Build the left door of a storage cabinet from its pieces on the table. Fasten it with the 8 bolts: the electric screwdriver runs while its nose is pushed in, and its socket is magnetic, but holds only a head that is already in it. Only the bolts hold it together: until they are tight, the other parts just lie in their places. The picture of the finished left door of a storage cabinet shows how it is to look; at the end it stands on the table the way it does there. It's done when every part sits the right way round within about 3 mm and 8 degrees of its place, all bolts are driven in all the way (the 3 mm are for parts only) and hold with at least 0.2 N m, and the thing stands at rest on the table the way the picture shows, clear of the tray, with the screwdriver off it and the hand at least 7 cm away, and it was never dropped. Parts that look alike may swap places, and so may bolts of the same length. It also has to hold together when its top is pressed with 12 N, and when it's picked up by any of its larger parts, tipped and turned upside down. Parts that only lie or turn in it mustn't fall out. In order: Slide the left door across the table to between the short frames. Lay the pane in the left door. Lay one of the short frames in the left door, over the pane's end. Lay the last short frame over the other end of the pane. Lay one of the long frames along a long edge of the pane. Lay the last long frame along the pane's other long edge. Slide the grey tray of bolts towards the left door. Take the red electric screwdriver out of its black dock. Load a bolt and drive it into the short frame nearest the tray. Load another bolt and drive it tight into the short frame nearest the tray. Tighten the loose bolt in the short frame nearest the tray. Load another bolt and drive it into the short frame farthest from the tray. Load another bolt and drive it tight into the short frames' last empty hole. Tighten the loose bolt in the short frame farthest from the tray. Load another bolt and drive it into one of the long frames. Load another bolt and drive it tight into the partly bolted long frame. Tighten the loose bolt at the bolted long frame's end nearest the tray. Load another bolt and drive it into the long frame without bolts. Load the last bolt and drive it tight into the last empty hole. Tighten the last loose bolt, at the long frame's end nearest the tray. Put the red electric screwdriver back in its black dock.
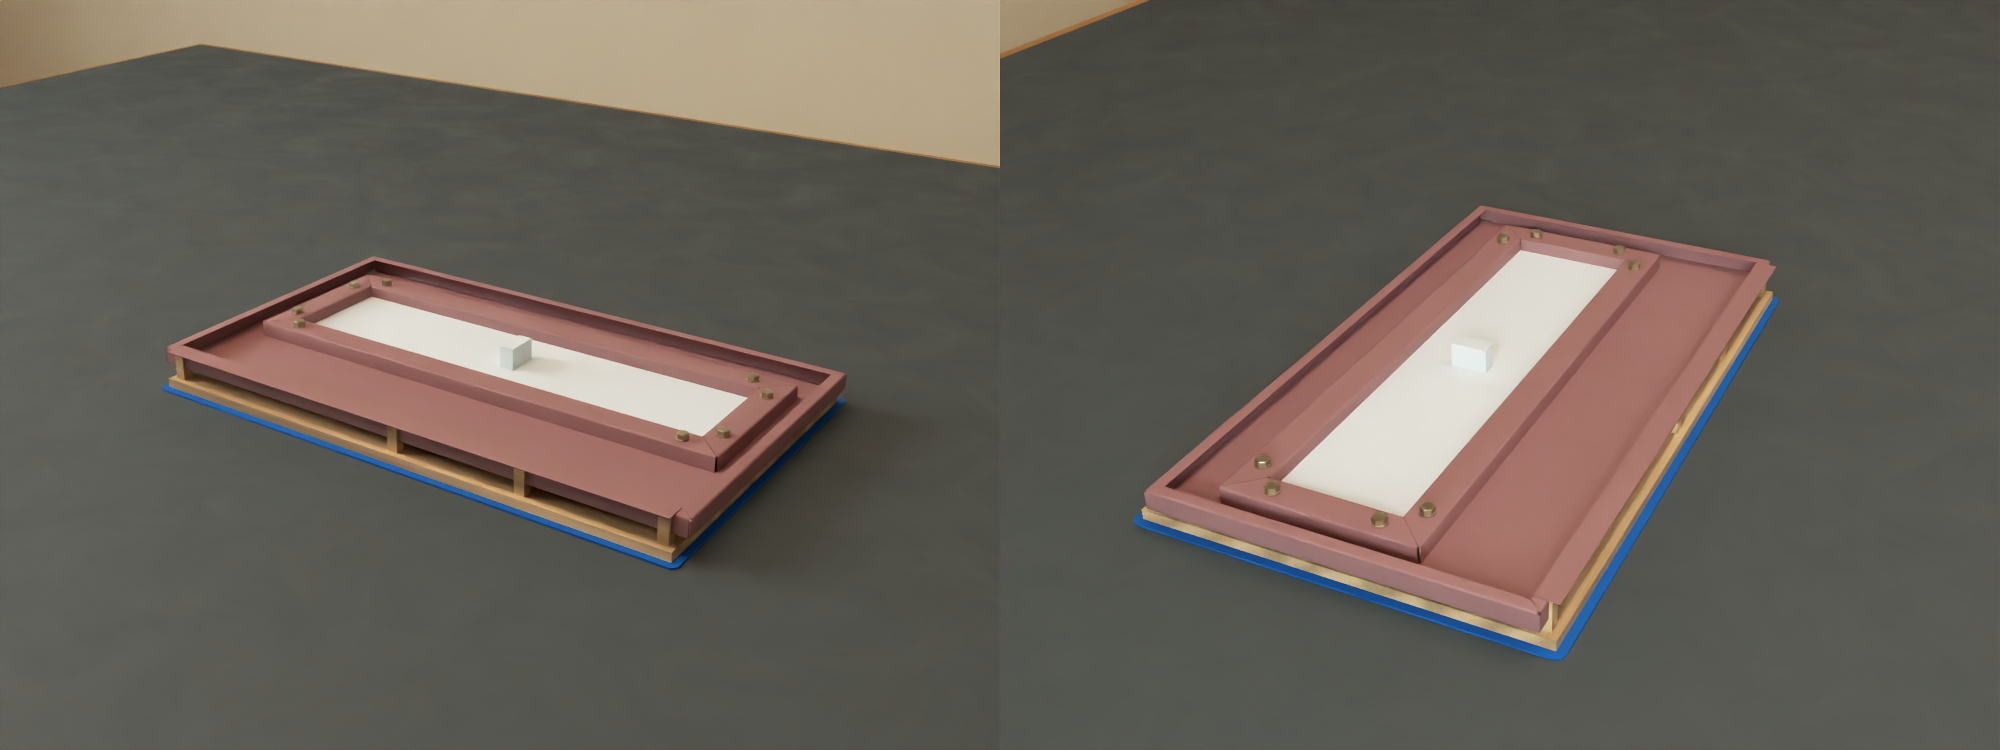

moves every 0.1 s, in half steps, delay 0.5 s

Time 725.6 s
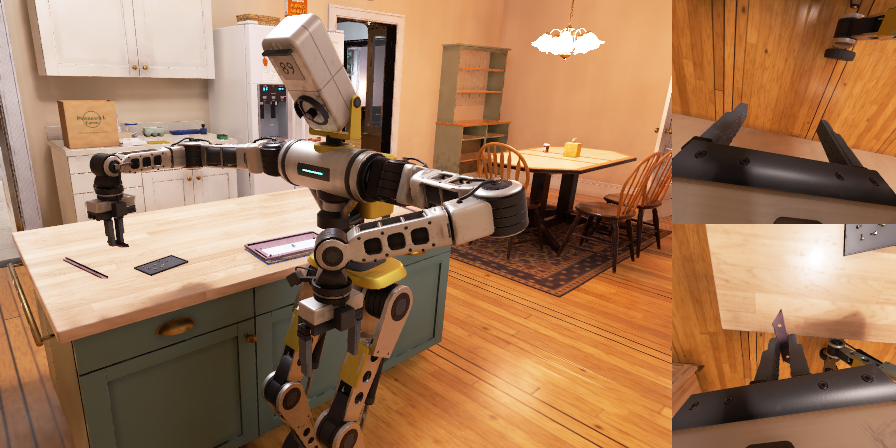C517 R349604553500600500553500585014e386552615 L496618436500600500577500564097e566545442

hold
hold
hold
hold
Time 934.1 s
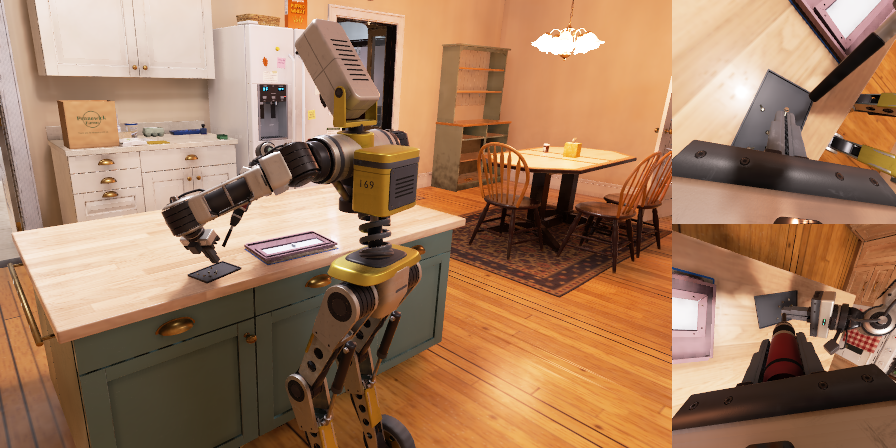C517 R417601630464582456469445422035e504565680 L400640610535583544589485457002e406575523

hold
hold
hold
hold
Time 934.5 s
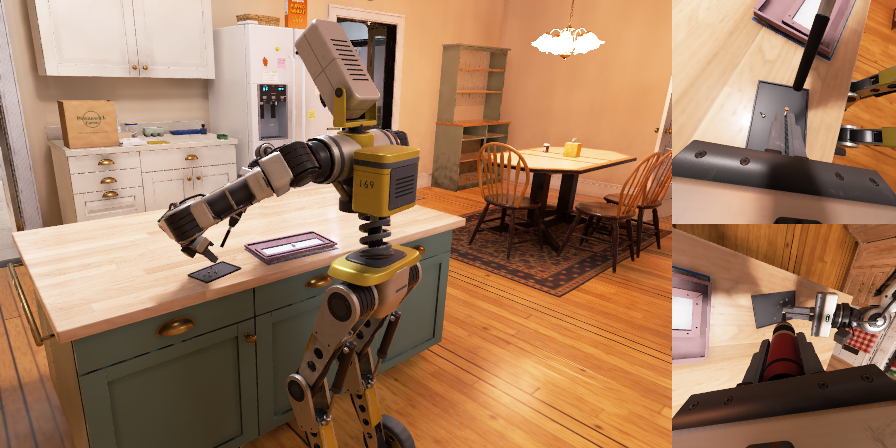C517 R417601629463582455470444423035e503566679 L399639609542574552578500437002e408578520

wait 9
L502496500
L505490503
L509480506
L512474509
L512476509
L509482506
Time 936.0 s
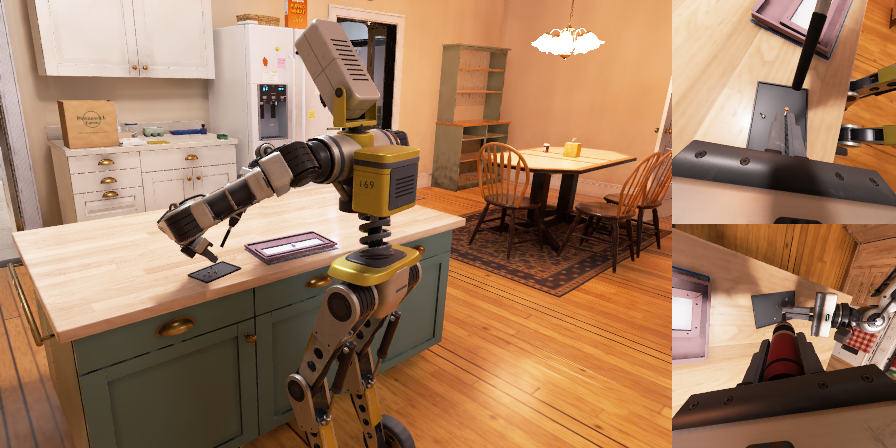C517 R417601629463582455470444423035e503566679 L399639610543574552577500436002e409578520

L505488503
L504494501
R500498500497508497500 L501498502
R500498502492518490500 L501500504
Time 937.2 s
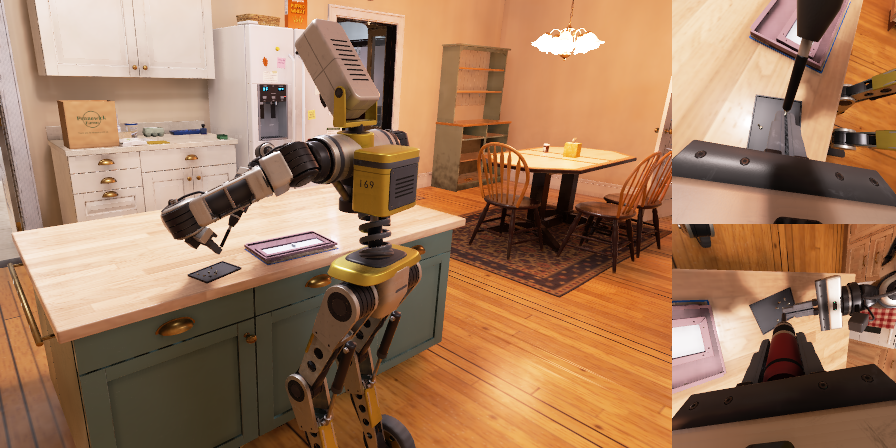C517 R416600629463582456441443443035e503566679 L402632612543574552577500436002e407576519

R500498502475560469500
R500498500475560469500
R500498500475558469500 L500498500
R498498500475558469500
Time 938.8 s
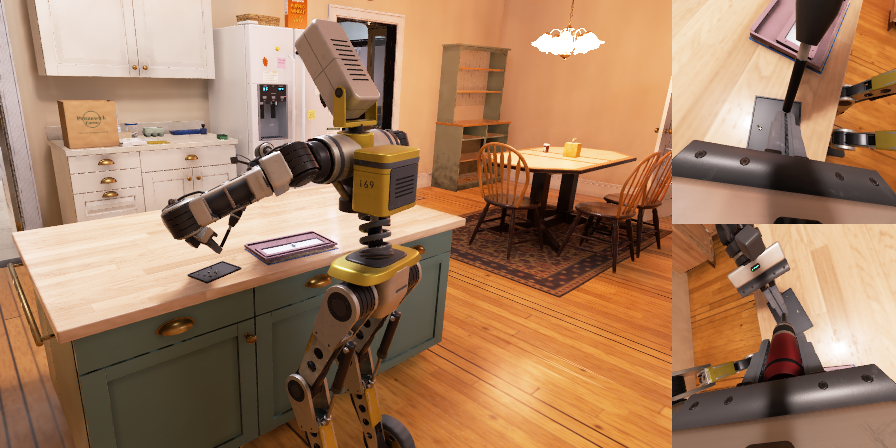C517 R416601629464582455439515577035e503567679 L403632612543574552577500436002e407576519

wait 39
L502500500502500500515
L502500500502500500508
L500500500
hold
hold
hold
hold
hold
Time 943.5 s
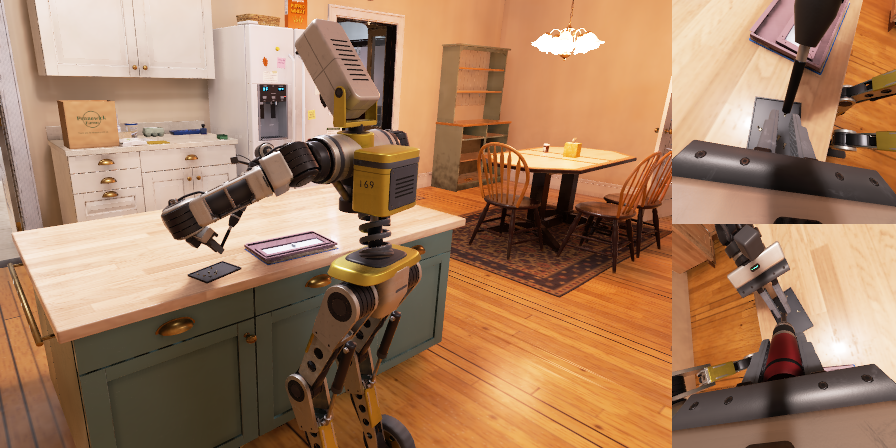C517 R416601629464582455438515577035e503567679 L403632613543574552577501436017e408576519

hold
hold
R500496502
R501492504
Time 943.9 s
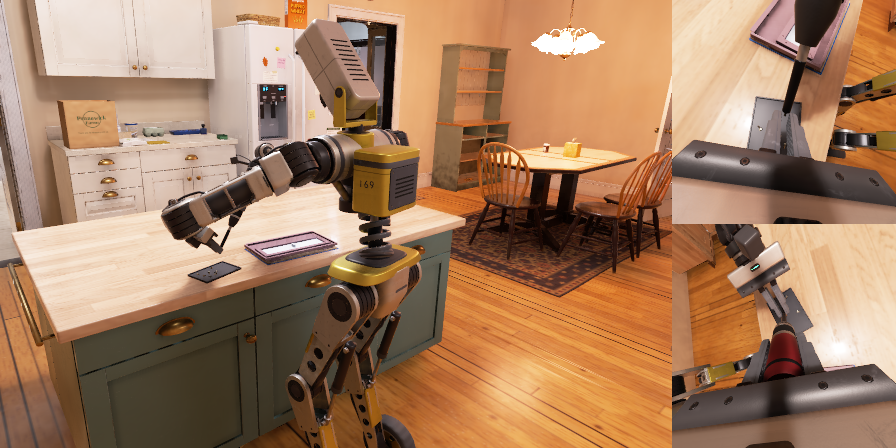C517 R416601629464582455439515577035e503567679 L403632613543574552577501436009e408576519

R505488505502498500500 L500500498498498500503
R512486511510490502500 L499500498493492496503
R519488515517480504500 L497502497487484493496
R524492519526466505500 L497504495477470486500
R526496519534454505500 L496504493468456479500
R528498520538446504500 L494504492462446478500
R530502518539442502500 L494506492459440475500
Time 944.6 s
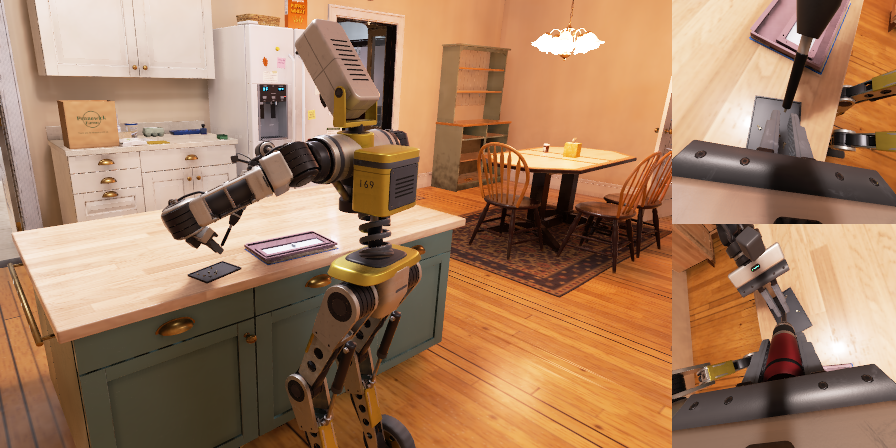C517 R417599630464582456437514577035e503566679 L403632612542574552578499437012e408576519

R532502519536440497500 L494506492459436475500
R532502521534438494500 L494506490458432477500
R530502520533436494500 L494506490460430479500e490480508
R530502518529438491500 L492506490461430482500
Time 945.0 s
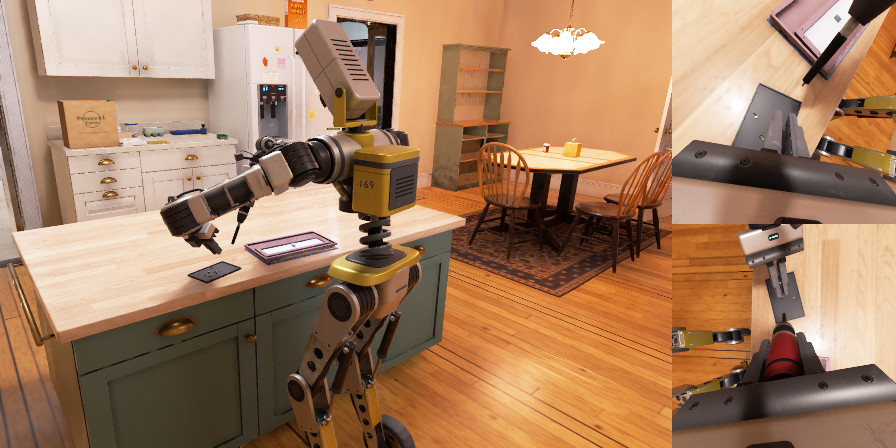C517 R422598634473590466418496556035e503561681 L402633611538579547590479462007e407574519

R527502517523444489500 L492506490463430484500
R521500514519454490500 L494506490465428485500
R516498510513468491500 L492506490468426488500
R509498504508480494500 L492504490470426488500
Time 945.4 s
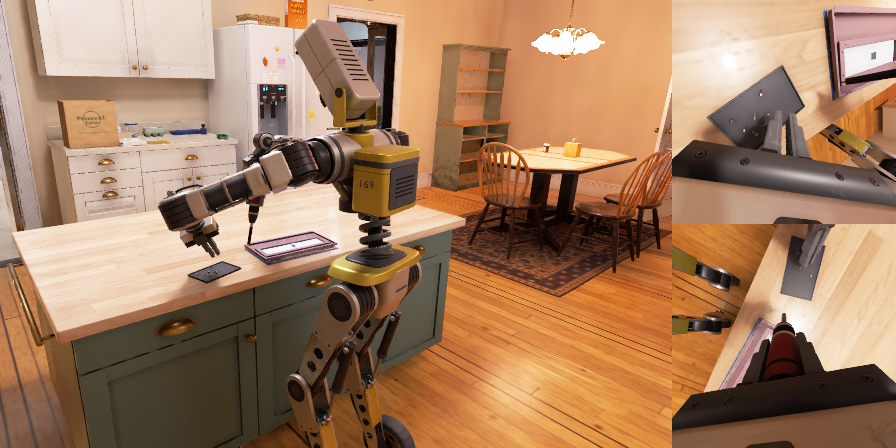C517 R429599639487598483401488510035e501555680 L400634609532587539589459518007e405572521

L494504492470426490500
R500498500 L494506492471424493500
L492506490472424495500
L492506490474422497500
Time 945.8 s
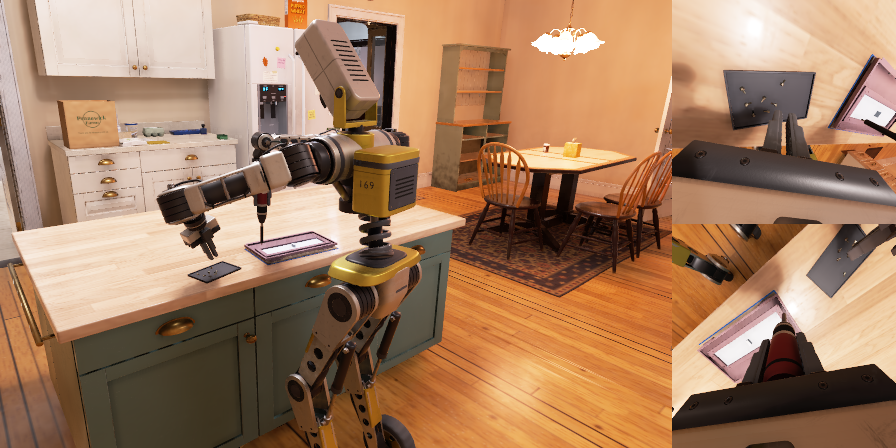C517 R435600642498600498405497470035e498551679 L399636607524593529559462571007e404568523

L492506490478422498500
L494506490479422501500
L494506490481420503500
L494504490483424504500
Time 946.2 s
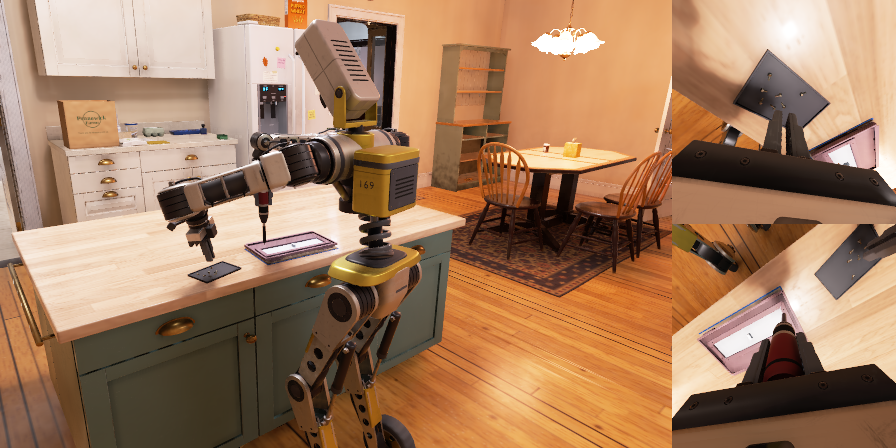C517 R435600643500600500407500464035e498550679 L397637605516597519507479598007e403567525

L494504490484432504500
L495502495488442505500e498496514
L497502495493460504500
L497500495495476503500
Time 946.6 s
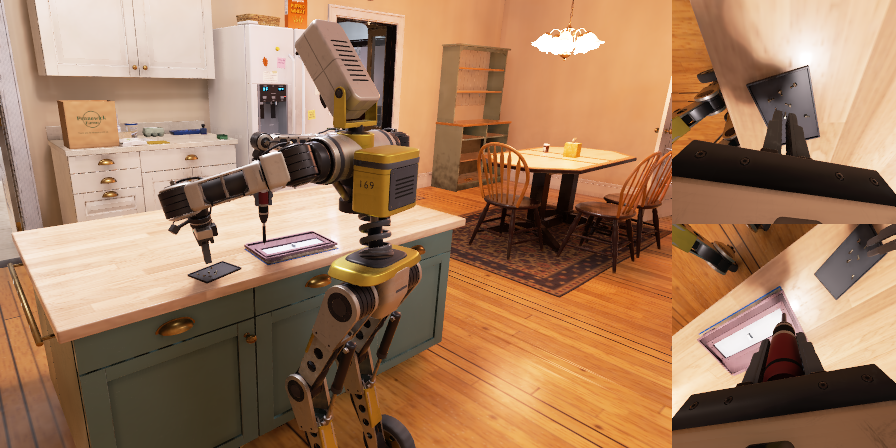C517 R435600643500600500406500465035e498550679 L395638603508599510450495587007e403568528

hold
hold
hold
hold
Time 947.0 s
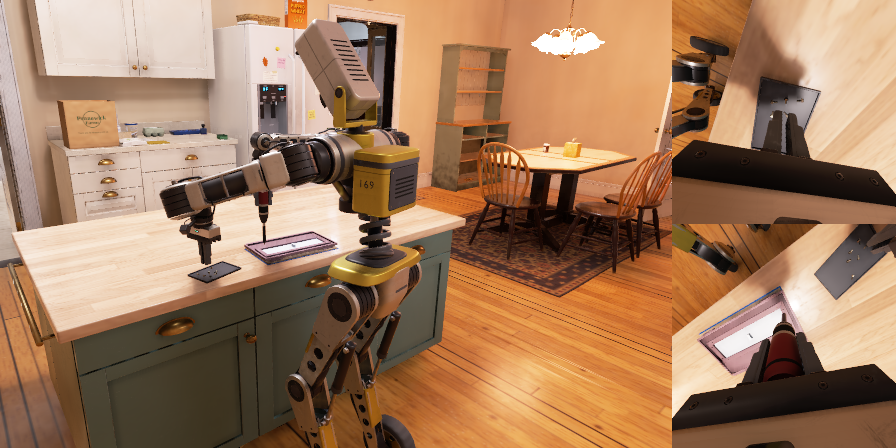C517 R435600643500600500406500465035e498550679 L394639601501600502416500554007e403568530

hold
hold
hold
hold
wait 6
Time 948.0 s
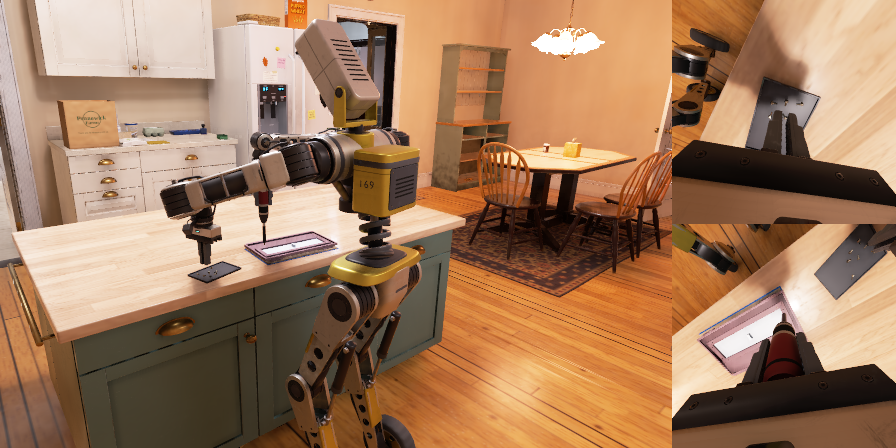C517 R435600643500600500406500465035e498550679 L394639601500600500412500548007e403568531

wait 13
L500502500500498500500
R500508498 L500510502504494499500
R500520498 L501518502511490497500
R501530496 L500530500518484492500
R503534495 L500540502521480491500
R503524495 L500536502516484494500
R500512498 L500524500509492496500
R500504500 L500512500
R500502498 L500508500500498500493
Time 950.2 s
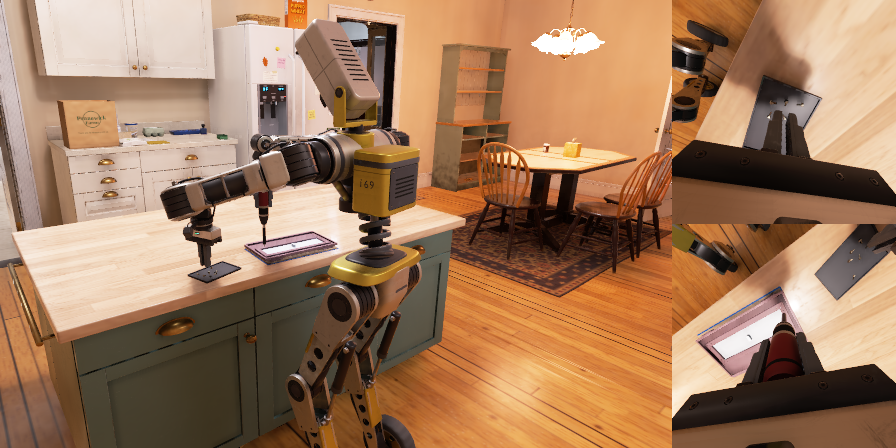C517 R435602642500600500406500465035e498551679 L394641601501600504410499544007e403569529

hold
R498500500 L500506500500500500500
R498500500
R500498500
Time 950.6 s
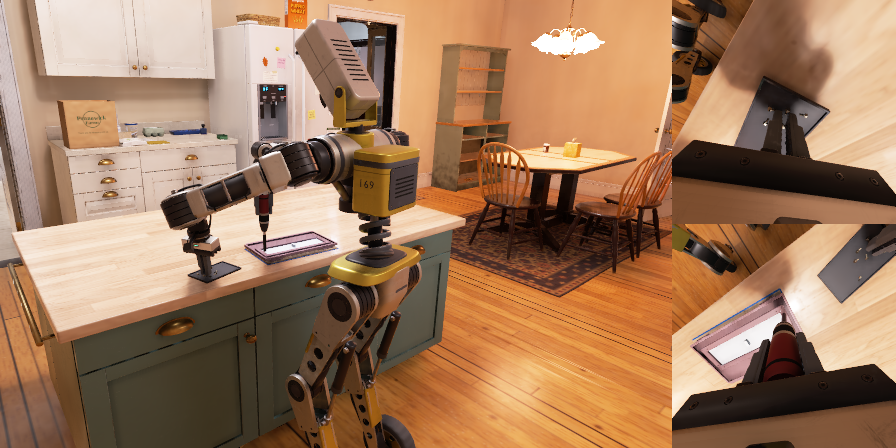C517 R436608642500600500406500465035e498554678 L394648601506599516406500534007e405572525

R502498500
R501498502
hold
R498498501
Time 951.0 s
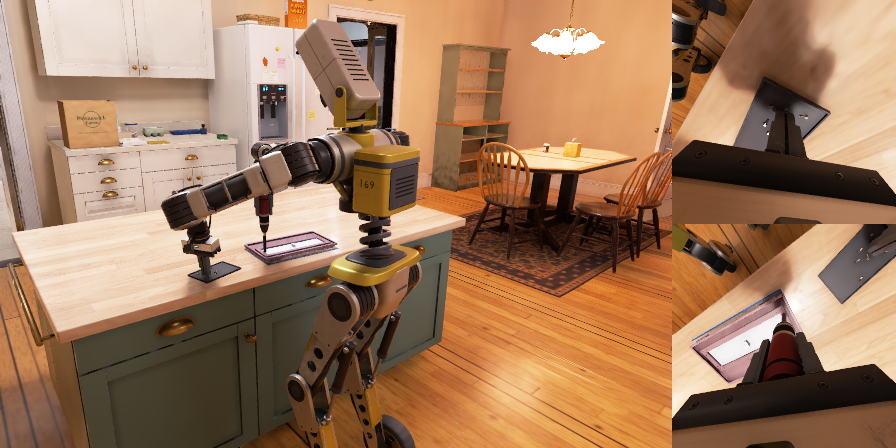C517 R436609641500600500406500465035e498554678 L394648602506598517406500533002e405573525

hold
R499498498
R500498498
hold
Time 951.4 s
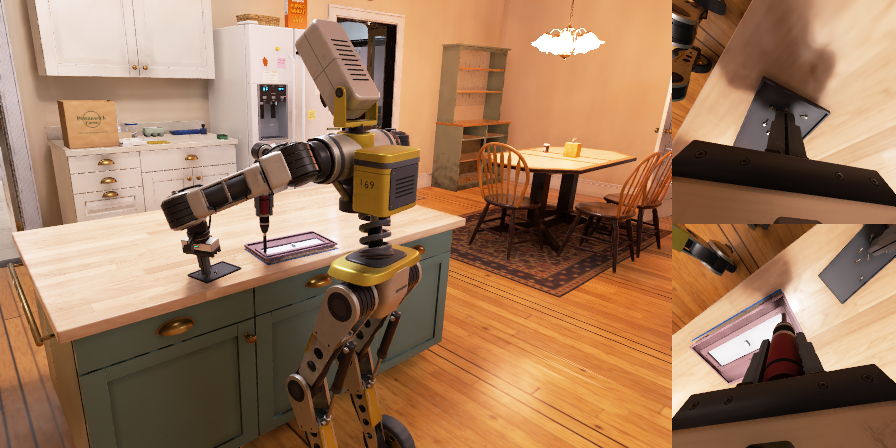C517 R436609642500600500406500465035e498554678 L394648602506598517406500533002e405573525

hold
hold
hold
hold
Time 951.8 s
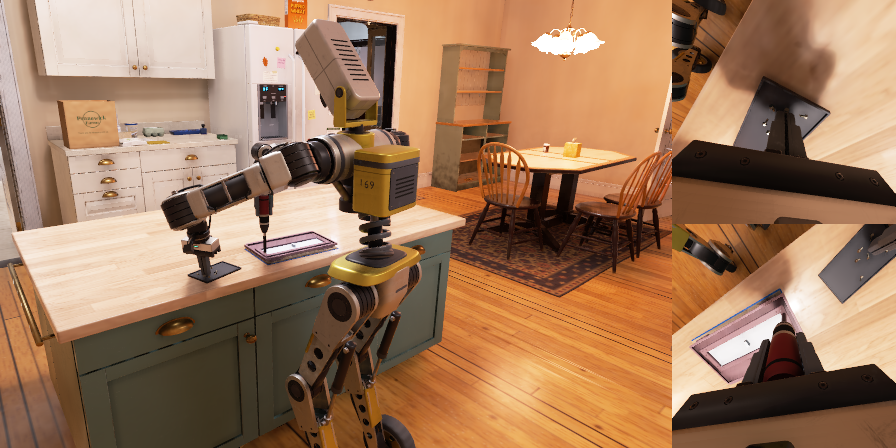C517 R436609642500600500406500465035e498554678 L394648602506598517406500533002e405573525

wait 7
R500500500 L500502500
L500496500
R500502500 L500484500502508500500
R500502500 L501474502503522503500
L503474505505540503500
L502482507509560504500
L503488505513574507500
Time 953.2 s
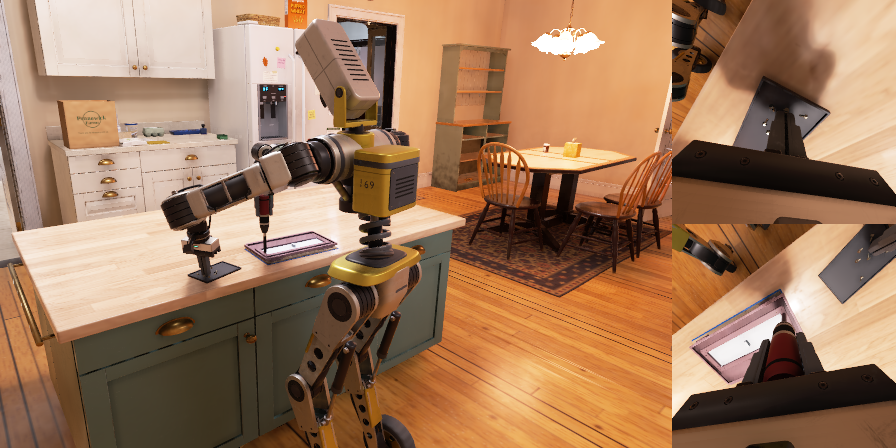C517 R436609642500600500406500465035e498555678 L394648602506598517406500533002e405573525

L505494505514582510500
L506496508515586512500
L506496508519586513500
L504496507521586514500
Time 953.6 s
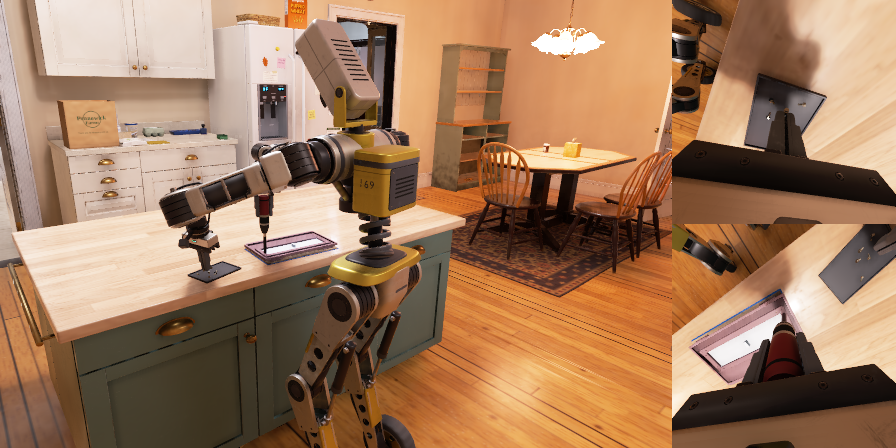C517 R436609642500600500406500465035e498555678 L394643602508598519416496554002e404571524

L504496507521586516500
L504496507522586518500
L505496505522586518500e499496498
L505496505524584519500
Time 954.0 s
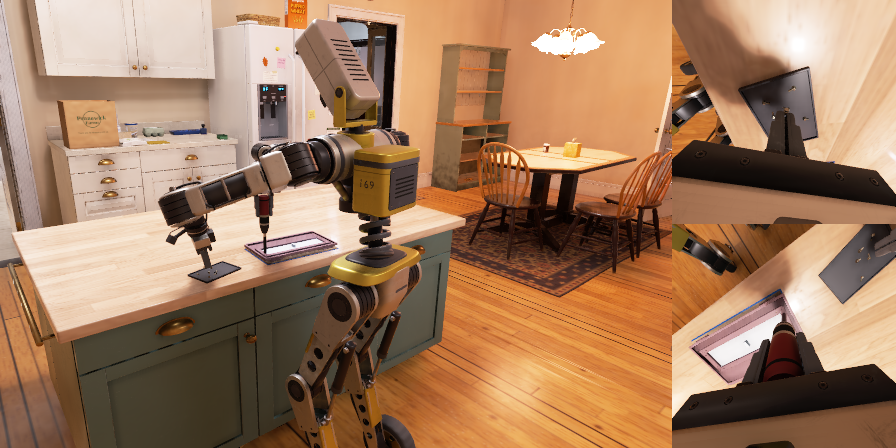C517 R436609642500600500406500465035e498555678 L395642604513596523464483592002e404570523

L504496507526584519500
L504498507528584520500
L506496508528584522500
L505496505529582524500
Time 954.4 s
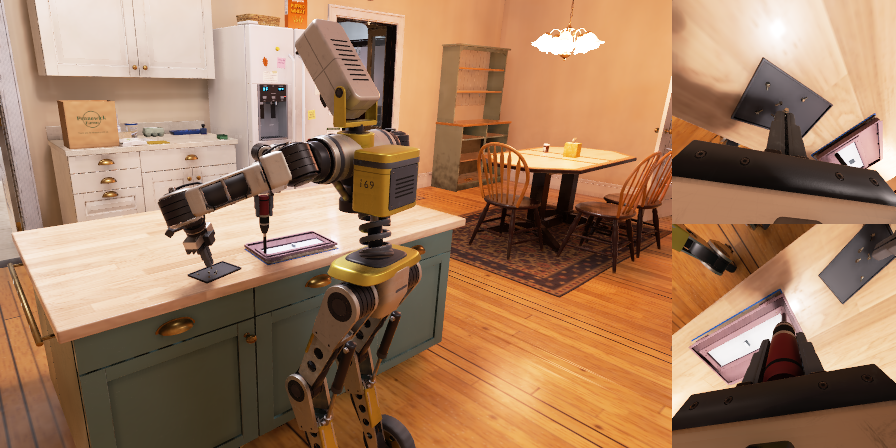C517 R436609642500600500406500465035e498555678 L396641605518594528529467590002e404570522

L505496505531580524500
L504496507533580525500
L504496507532580527500
L504494507533574525500
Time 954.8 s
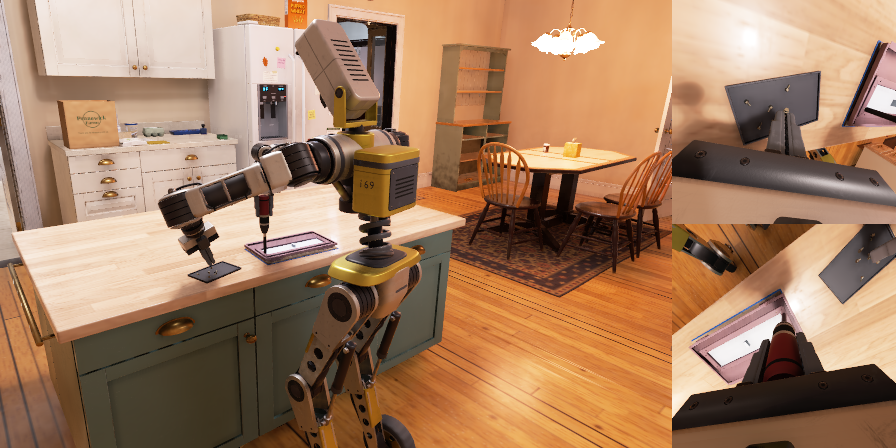C517 R436609642500600500406500465035e498555678 L397640607524591533580462546002e405571522

L505496505529566522500
L503498503522550518500
L501498502515532512500
L501500502509516506500
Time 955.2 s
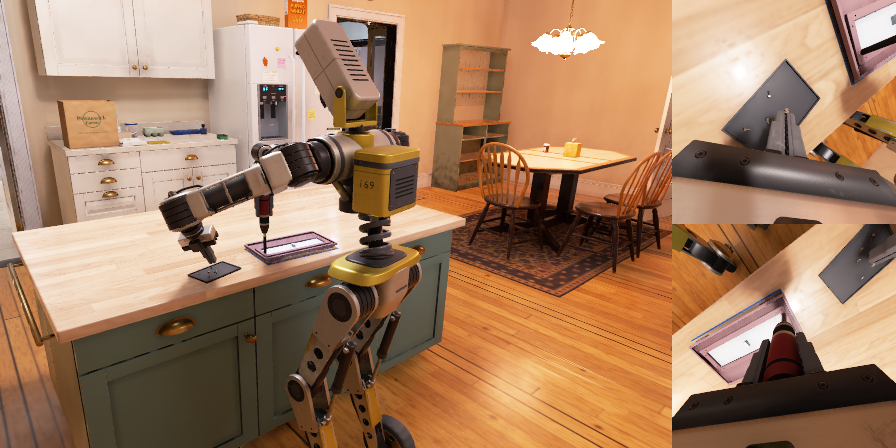C517 R436609642500600500406500465035e498555678 L398639608529588538595476482002e405572522

L501500502503506503500
L500500500
hold
hold
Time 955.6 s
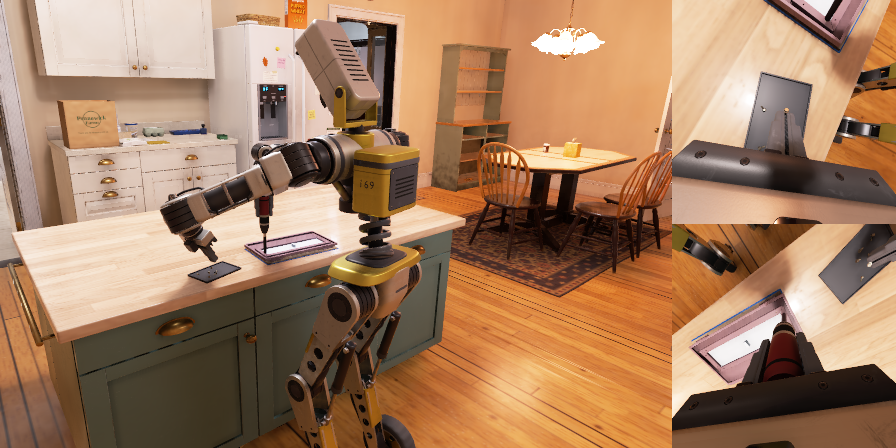C517 R436609642500600500406500465035e498555678 L399638609534585541580497440002e406574521

hold
hold
hold
hold
hold
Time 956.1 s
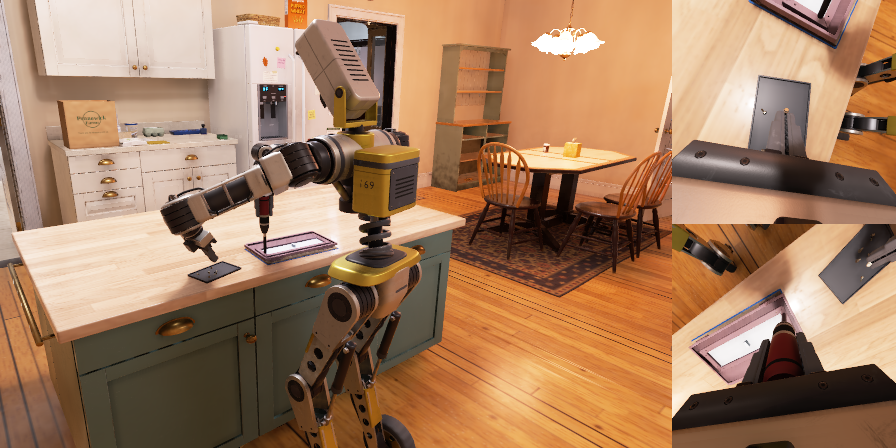C517 R436609642500600500406500465035e498555678 L399638609534584542577501436002e406574521

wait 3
R502500500
R500500502
R497500503
R496500501
R497500497
R499498496
R501498496
R502498499
R502498500
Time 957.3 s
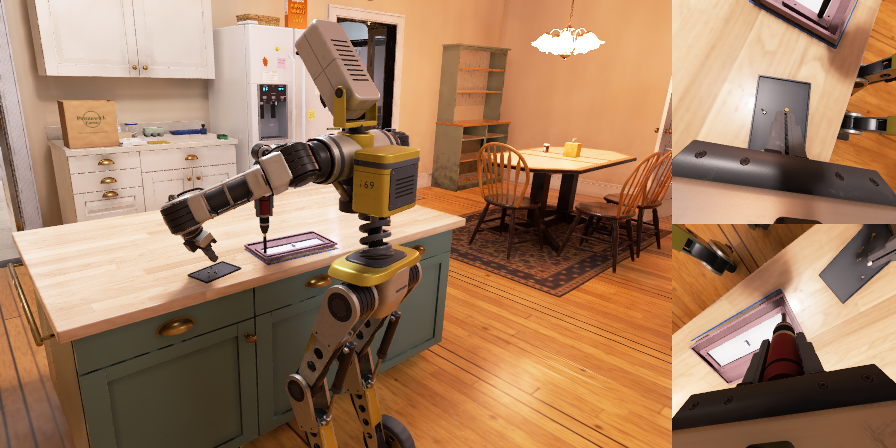C517 R436610642500600499406500465035e498555678 L399639609534584542577501436002e406574521

R501498502
R500498502
hold
hold
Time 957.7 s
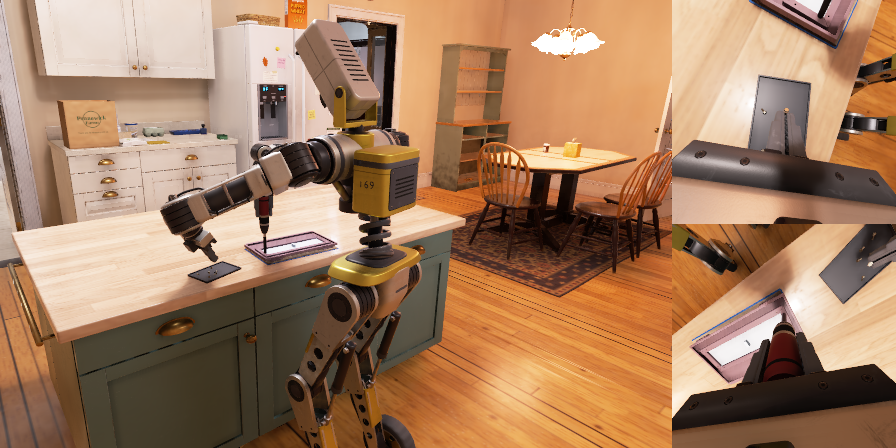C517 R436610641501600500406501465035e498555678 L399639609534584542577501436002e406574521

hold
hold
hold
hold
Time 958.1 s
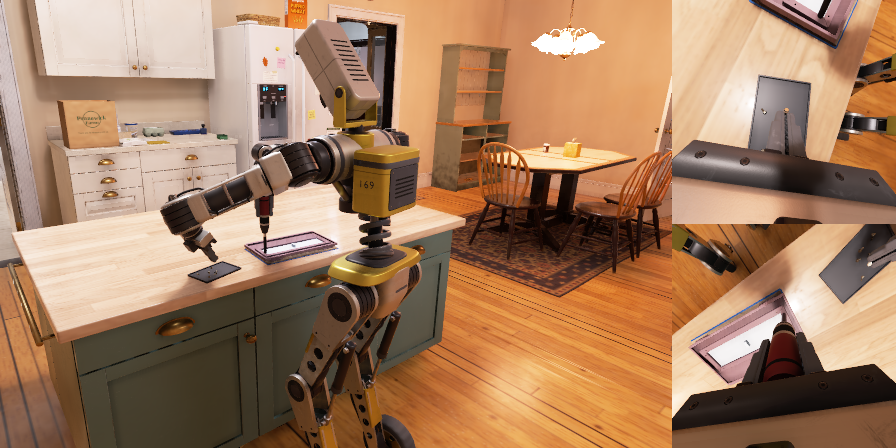C517 R436610642500600499406500465035e498555678 L399638609534584542577501436002e406574521

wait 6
R500500500
R498504500
R500506500
R500508500
R500508500
R500508500
hold
hold
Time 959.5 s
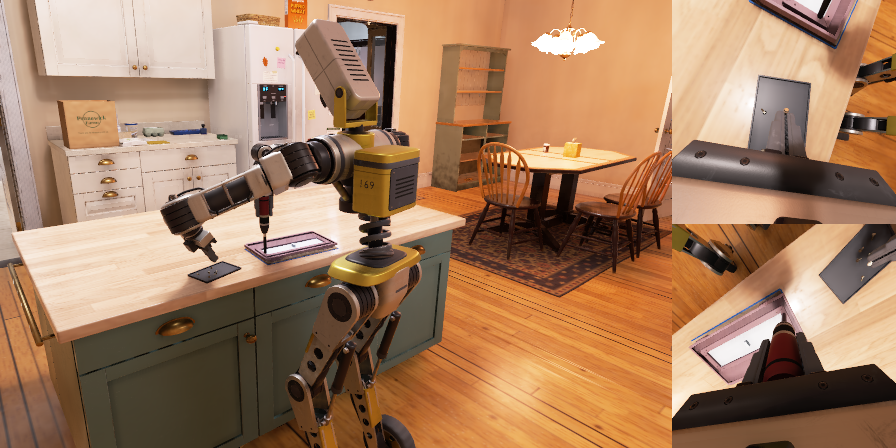C517 R436610642501600500406500465035e498555678 L399638609534584542577501436002e406574521

hold
hold
hold
R500508500
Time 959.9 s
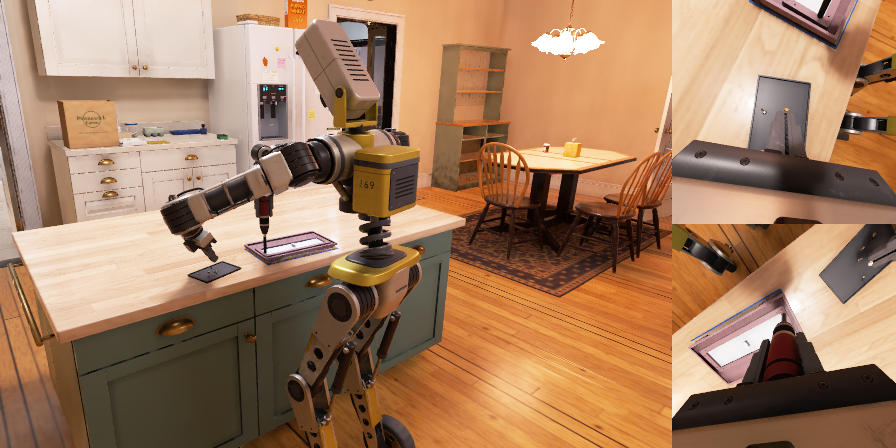C517 R436610642500600500406500465035e498555678 L399638609534584542577501436002e406574521

hold
hold
hold
hold
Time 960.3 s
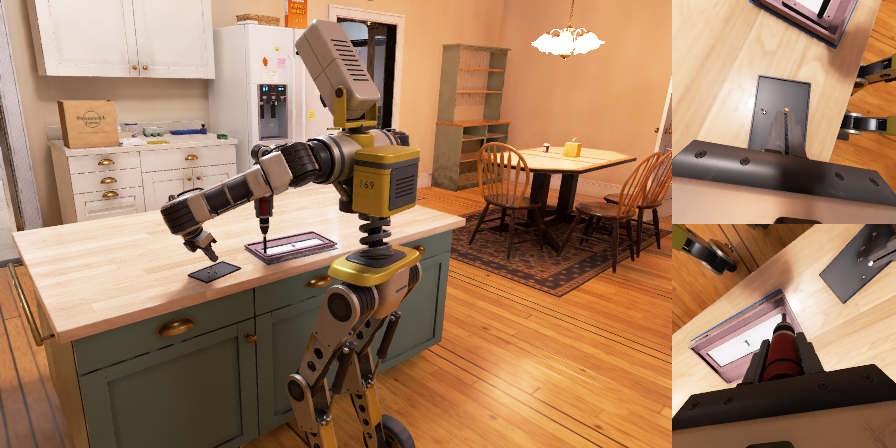C517 R436610642500600500406500465035e498555678 L399639609534584542577501436002e406574521

R502502500
R502496500
R500490500
R500482500
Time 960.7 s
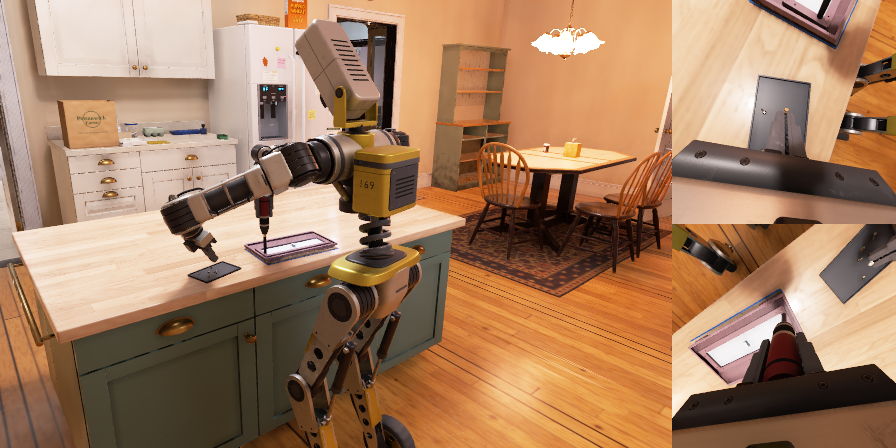C517 R436610642500600500406500465035e498555678 L399638609534584542577501436002e406574521

R500464500
R500454500
R500460500
R498472500
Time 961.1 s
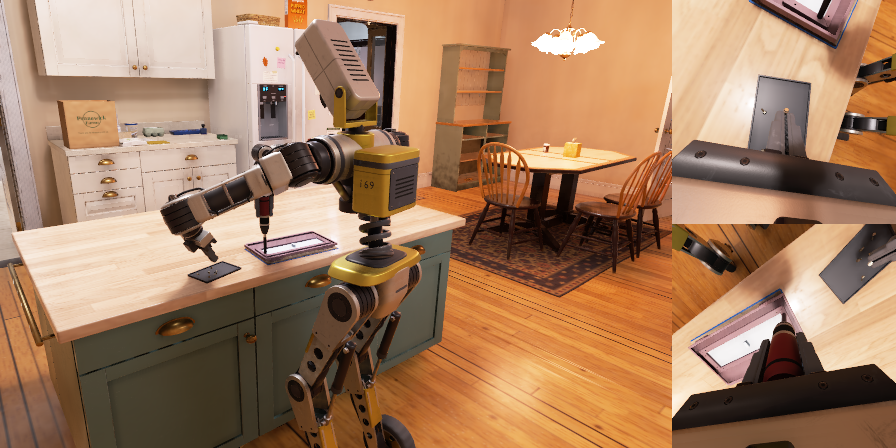C517 R436610642500600500406500465035e498555678 L399639609534584542577501436002e406574521

R500484500
hold
hold
hold
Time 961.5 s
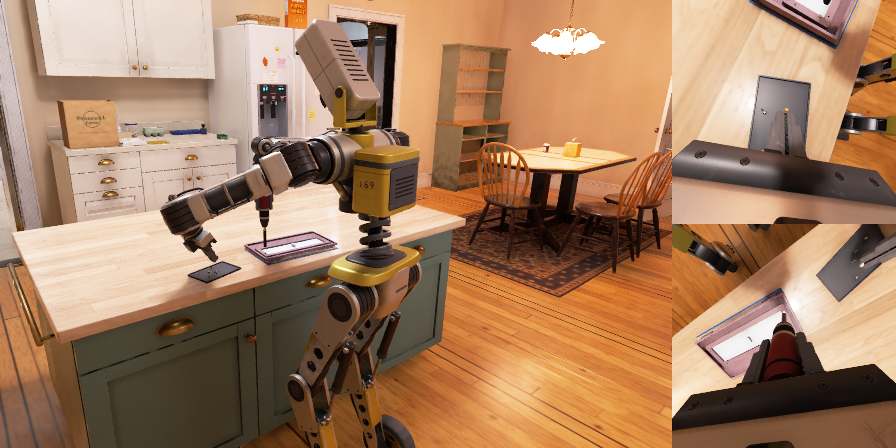C517 R436603642500600500406500465035e498552679 L399638609534584542577501436002e406574521

hold
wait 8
R499498498500498502500
R495498495497494503500
R489498493492488506500
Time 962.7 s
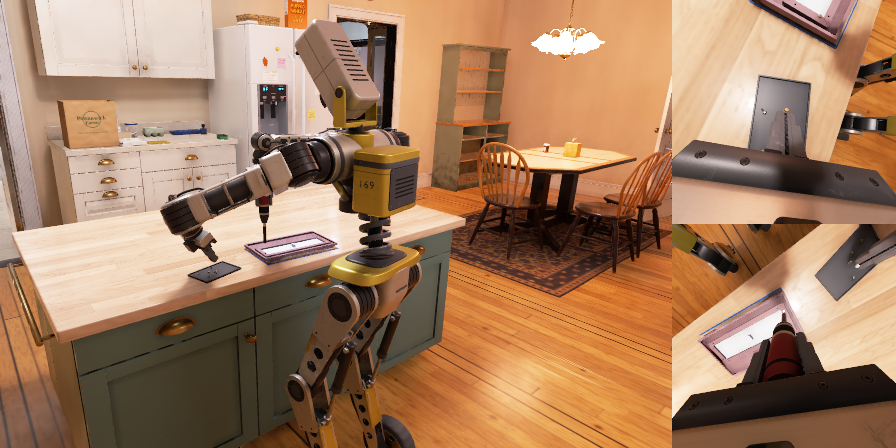C517 R436600642500600500406500465035e498550679 L399639609534584542577501436002e406574521

R479498486486476513500
R470500480482464520500
R465502476478456528500
R461502475477452533500
R457500474480452536500
R457498476482454539500
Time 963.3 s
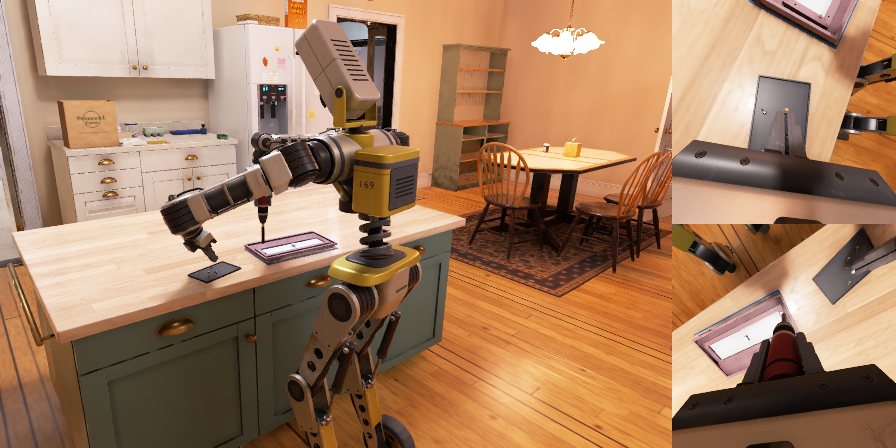C517 R435600641497600497408496460035e498551679 L399639609534584542577501436002e406574521

R460498477484460537500
R468498481490468532500
R478498488494478525500
R487498495496486515500
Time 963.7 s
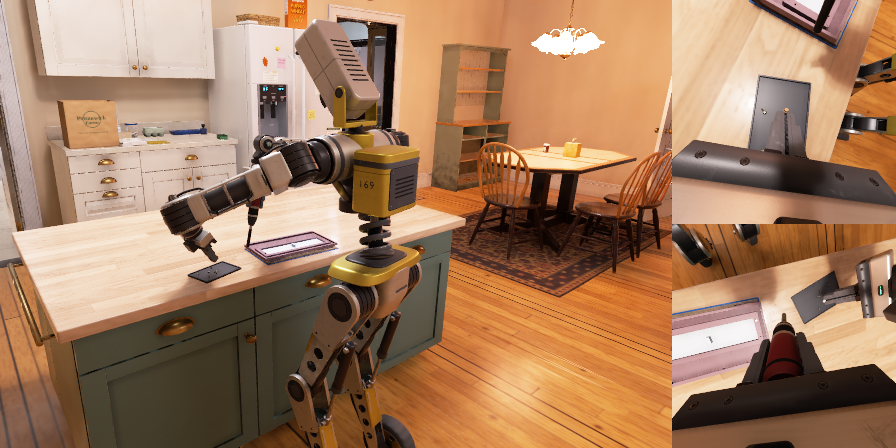C517 R427601636482596478428472436035e501556680 L399639609534584542577501436002e406574521

hold
hold
hold
hold
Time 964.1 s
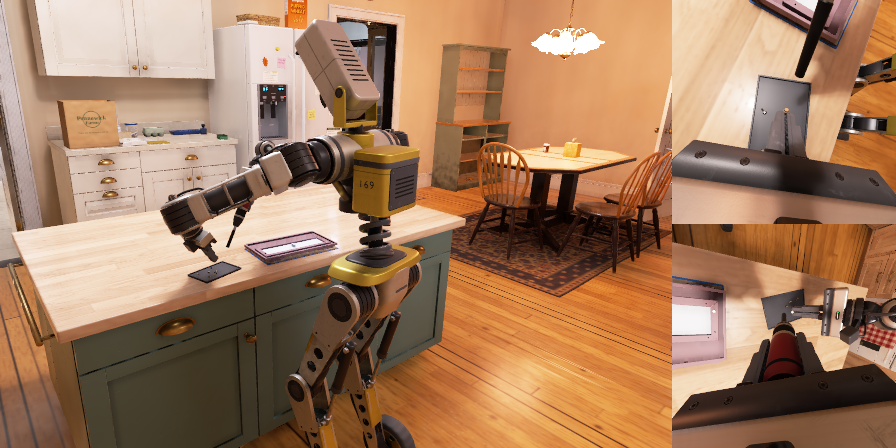C517 R418601631467585460461448424035e503563680 L399639609534584542577501436002e406574521

hold
hold
R500496500498500501500
hold
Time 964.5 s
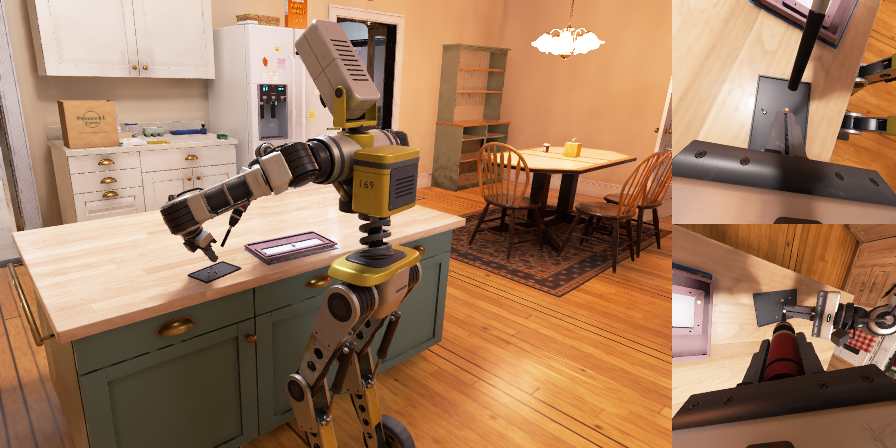C517 R416601630463582456470445422035e504565680 L399639609534584542577501436002e406574521

hold
hold
hold
hold
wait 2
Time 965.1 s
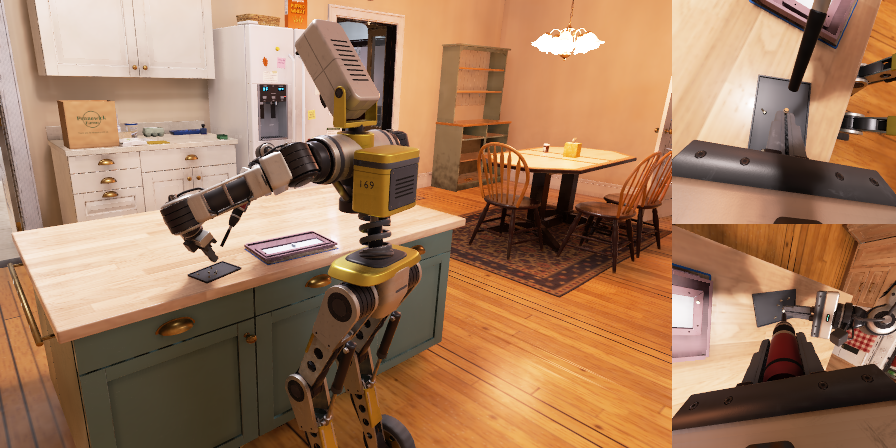C517 R416601630463582455470444423035e504565680 L399639609534584542577501436002e406574521

L501496502
L505490505
L508480510
L511470513
L511472515
L508480510
L505486505
L503492503
R500498500499506498500
